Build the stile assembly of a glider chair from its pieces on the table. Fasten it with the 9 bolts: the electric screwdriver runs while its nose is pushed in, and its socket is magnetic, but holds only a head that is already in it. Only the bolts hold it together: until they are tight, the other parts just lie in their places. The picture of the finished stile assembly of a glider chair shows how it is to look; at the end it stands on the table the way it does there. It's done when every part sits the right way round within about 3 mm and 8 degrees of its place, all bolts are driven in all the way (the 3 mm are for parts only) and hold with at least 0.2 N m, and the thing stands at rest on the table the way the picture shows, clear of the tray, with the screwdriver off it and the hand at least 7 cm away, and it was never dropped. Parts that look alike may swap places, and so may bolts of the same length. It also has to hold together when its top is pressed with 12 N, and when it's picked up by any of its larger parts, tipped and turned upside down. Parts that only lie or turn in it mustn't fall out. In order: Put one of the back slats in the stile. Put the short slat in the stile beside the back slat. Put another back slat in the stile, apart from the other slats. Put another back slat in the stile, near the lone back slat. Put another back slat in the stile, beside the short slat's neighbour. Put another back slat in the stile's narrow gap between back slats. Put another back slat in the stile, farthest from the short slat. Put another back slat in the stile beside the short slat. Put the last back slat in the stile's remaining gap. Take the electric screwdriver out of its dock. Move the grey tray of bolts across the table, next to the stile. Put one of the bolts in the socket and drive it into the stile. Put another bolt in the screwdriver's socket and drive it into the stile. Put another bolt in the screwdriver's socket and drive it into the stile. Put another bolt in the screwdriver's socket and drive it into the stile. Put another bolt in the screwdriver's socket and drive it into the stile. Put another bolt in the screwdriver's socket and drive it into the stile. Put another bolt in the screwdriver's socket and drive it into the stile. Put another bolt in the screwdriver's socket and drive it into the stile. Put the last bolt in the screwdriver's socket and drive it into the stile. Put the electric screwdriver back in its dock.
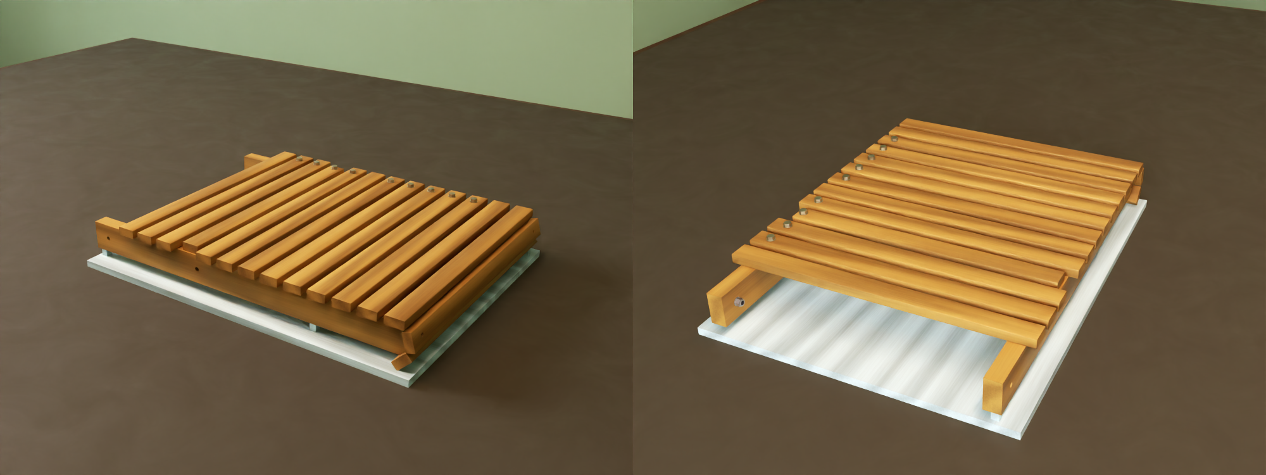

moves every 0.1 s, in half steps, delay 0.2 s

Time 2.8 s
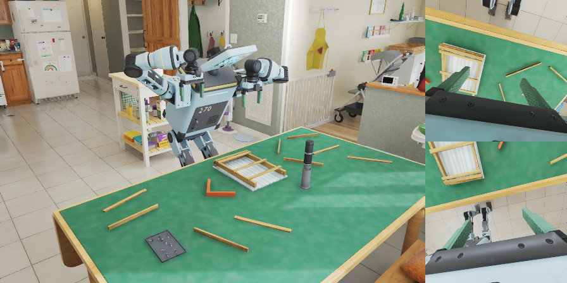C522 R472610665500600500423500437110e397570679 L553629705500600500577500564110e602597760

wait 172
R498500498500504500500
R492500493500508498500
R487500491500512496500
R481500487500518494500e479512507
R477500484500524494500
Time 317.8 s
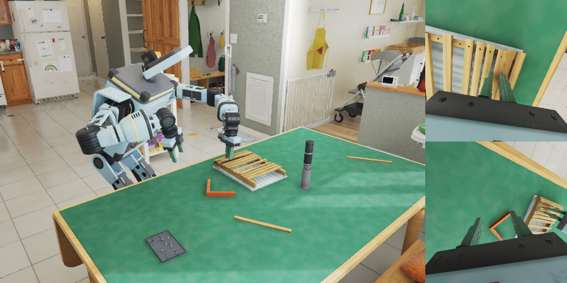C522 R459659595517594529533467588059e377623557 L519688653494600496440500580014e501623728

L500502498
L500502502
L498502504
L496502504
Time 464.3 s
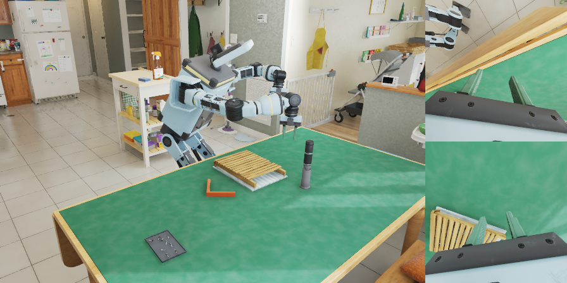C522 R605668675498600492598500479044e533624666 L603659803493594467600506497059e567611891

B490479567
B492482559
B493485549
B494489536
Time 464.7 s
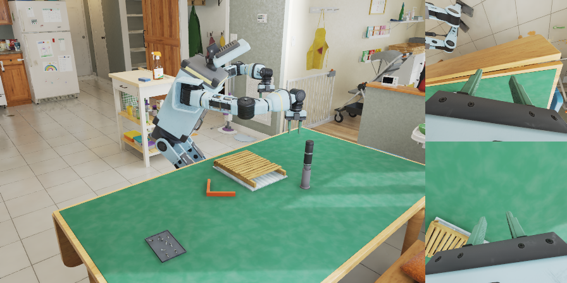C522 R616668698500600492600500499044e546624674 L587659822500594466598506518059e535611901

B496493522
hold
hold
hold
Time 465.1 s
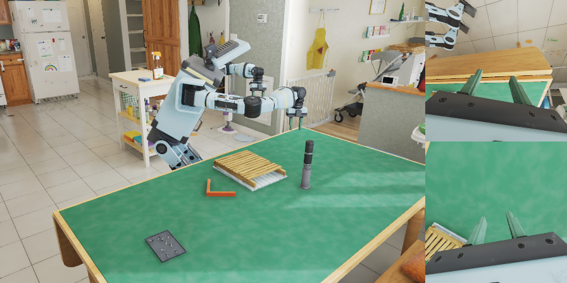C522 R619668709501600492600500509044e551624677 L579659830503594466596506527059e523611903

hold
hold
hold
hold
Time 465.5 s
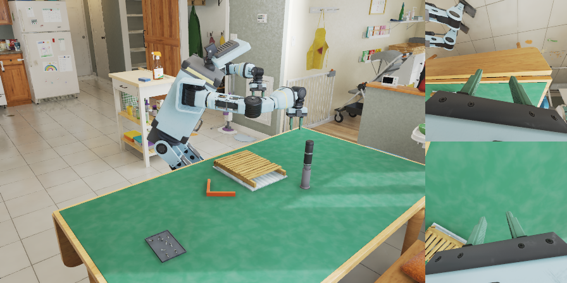C522 R619668708501600492600500509044e551624677 L579659830503594466596506527059e523611903

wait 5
R498500496500496500505
R495498490498484500500
R490496475498468500500
R483492459496448500500
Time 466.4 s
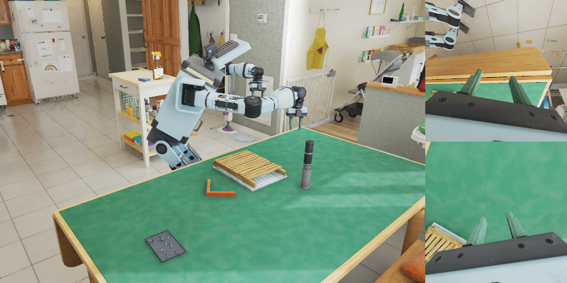C522 R619668708501600492599500511049e551624676 L579659830503594466596506527059e523611903

R476490442494428502506
R473488434492414501500
R471486428490408501505
R471484426486406503500
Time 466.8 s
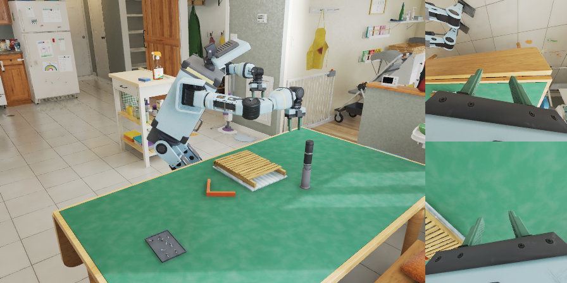C522 R615666698505599489585502553055e545623663 L579659830503594466596506527059e523611903

R471482426484404505505
R471482428484406505500
R469484426483406507505
R469486428481406509500
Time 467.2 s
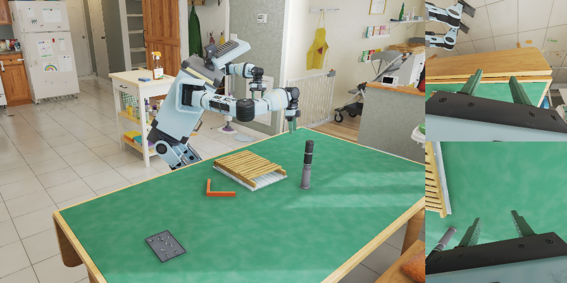C522 R609663684511598485539509592065e538621652 L579659830503594466596506527059e523611903

R469484428479406509505
R469486428477408508500
R469486426475408510505
R471488428475408512500
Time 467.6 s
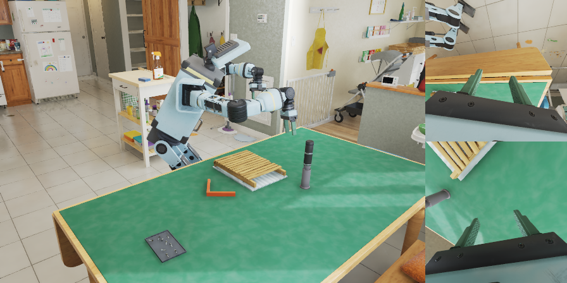C522 R603659668518597482470523593075e527619640 L579659830503594466596506527059e523611903

R471486428473408512505
R471486428471410512500e440484466
R471486428469410514505
R471484428469410514500
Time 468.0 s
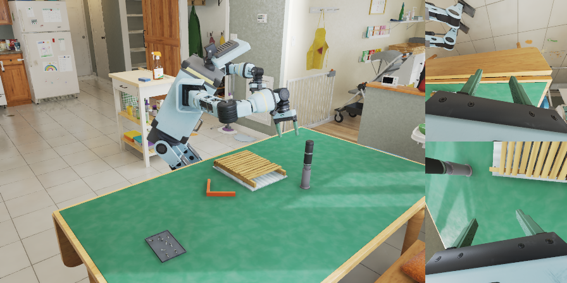C522 R596656650525594477414532539085e511615629 L579659830503594466596506527059e523611903

R471486426467410516505
R473484426465412515500
R473484432465416515504
R474486440469426516500
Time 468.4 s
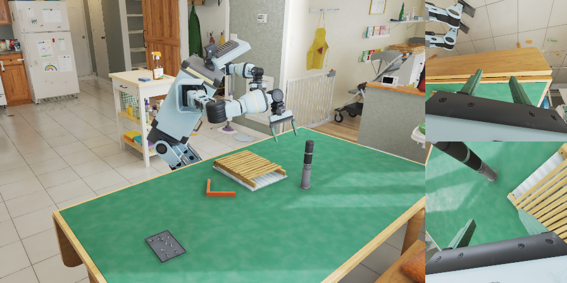C522 R589653634532591474408523469095e498614624 L579659830503594466596506527059e523611903

R478490450473440512500
R487492465481458509500
R493496479488476505500
hold
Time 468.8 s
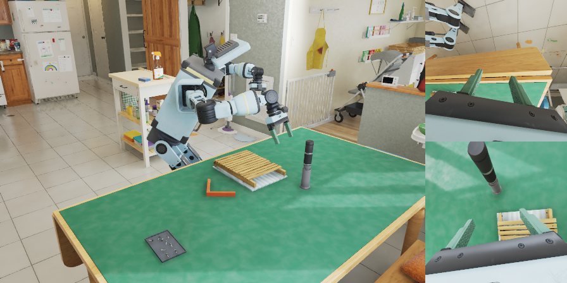C522 R584650622537589472434504425099e490614621 L579659830503594466596506527059e523611903

R498500498498498502504
R500500500500500500500
R500500500500502500497
hold
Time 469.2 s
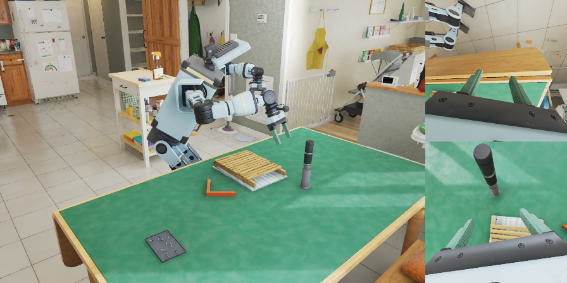C522 R584650621537588471440499420103e489614621 L579659830503594466596506527059e523611903

R500500500500500500500
hold
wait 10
R502502500500500500497
R508506495500500500507
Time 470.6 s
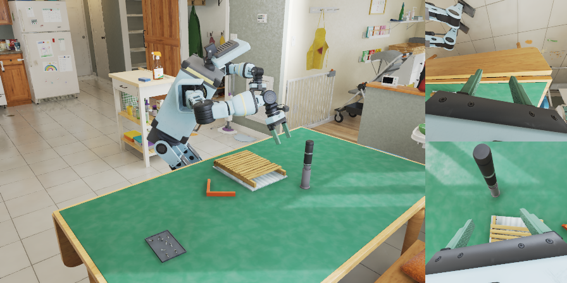C522 R584650621537588471439500420100e489614621 L579659830503594466596506527059e523611903

R515510487500500500490
R526518476
R539526467500500500481
R549534461e537500511
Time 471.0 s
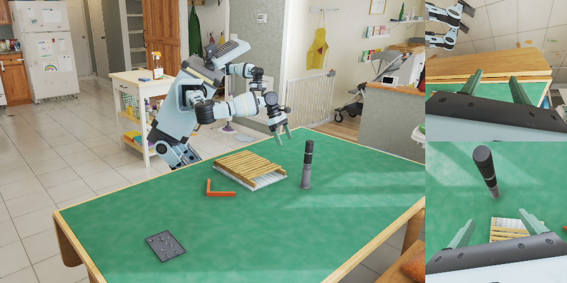C522 R586651619537588471439500421089e490614621 L579659830503594466596506527059e523611903

R553536460500500500492
R551532458
R547530459500500500497
R547522463
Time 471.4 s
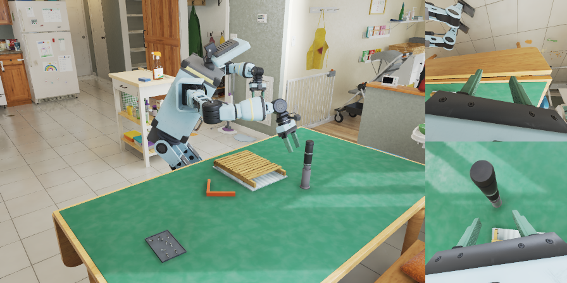C522 R598660609537589471439500421069e501616625 L579660830503594466596506527059e523610903

R544514469
R538510473
R532506476
R521504484
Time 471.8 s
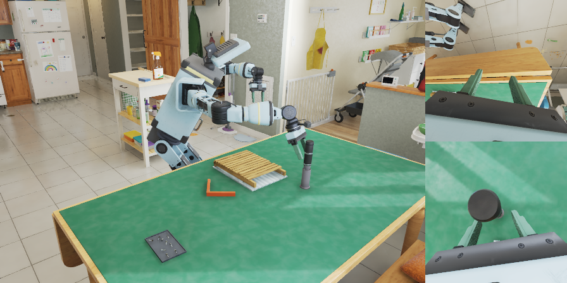C522 R606663603537589472439500421066e509617628 L579659830503594467596506527059e523610903

R515502491
hold
hold
R500502498500500500460
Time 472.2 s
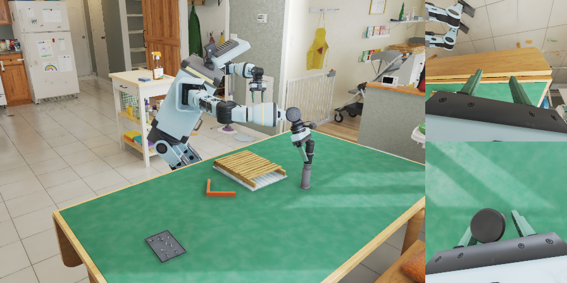C522 R610664600537588472439500421066e515617632 L579659830503594466596506527059e523610903

R500502498500500500460
R500502500500500500460
R500502500500500500460
R498502498500500500490
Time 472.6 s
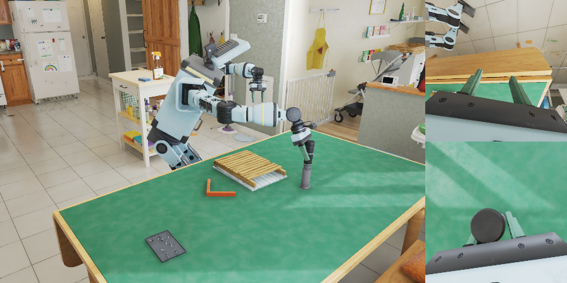C522 R611664600538588472440500420037e515617632 L579659830503594466596506527059e523610903

R498502498500500500490
R498502498500500500490
hold
hold
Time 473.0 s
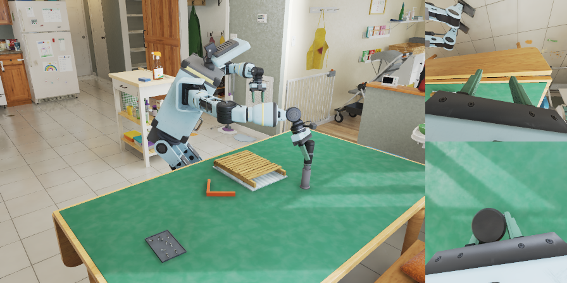C522 R611664600538588472440500420036e515617632 L579659830503594466596506527059e523610903

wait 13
R498498498
R498494498
R500482498
R500468500
R500452502
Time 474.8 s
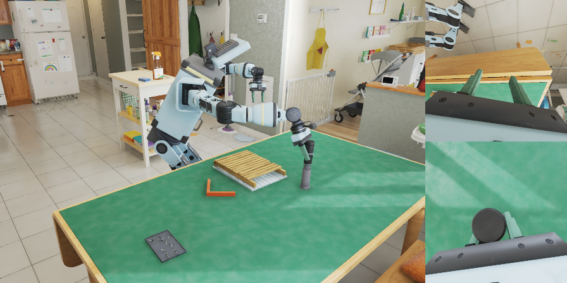C522 R611663599538588472440501420036e515617632 L579660830503594467596506527059e523610903

R500440502
R500432502
R498428502
R500424502
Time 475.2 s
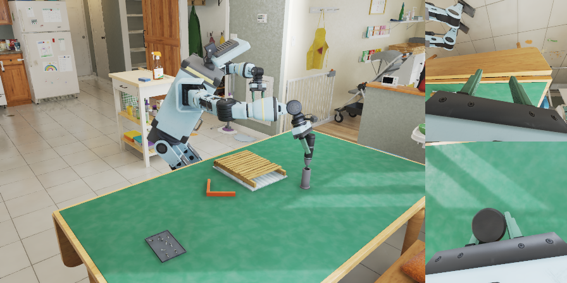C522 R610653599537588472439500420036e515614632 L579659830503594466596506527059e523610903

R500424500
R500430502
R500440502
R500456500
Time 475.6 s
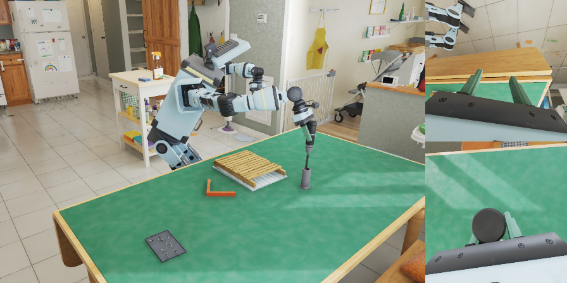C522 R610638599537588472440500420036e517608633 L579659830503594467596506527059e523610903

R500470502
R500484502
hold
hold
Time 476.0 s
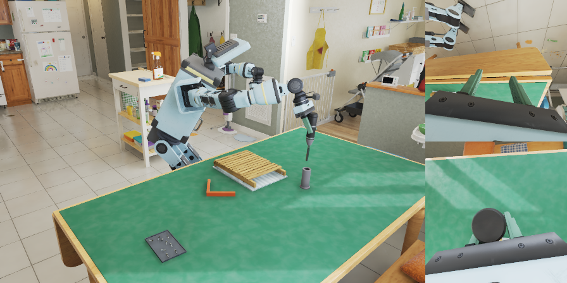C522 R610630600537588472440500420036e519604635 L579659830503594467596506527059e523610903

hold
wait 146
B500499498
B498496490
B494491475
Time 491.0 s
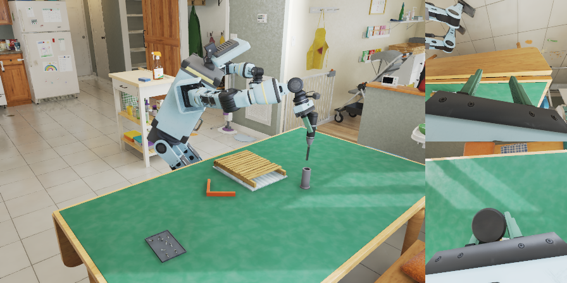C522 R610630599537588472439500420036e519604635 L579659829503594466596506526059e523610903

R496498496 B490486459
B487481447
B484478437
B483476431
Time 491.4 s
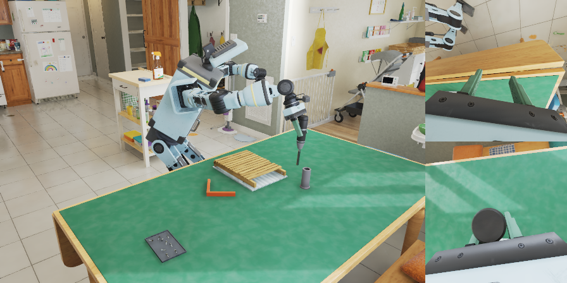C522 R592630583535588468433500426036e508604628 L581660815500594466598507518059e529610895

B482476430
B483476432
B484478437
B487481446
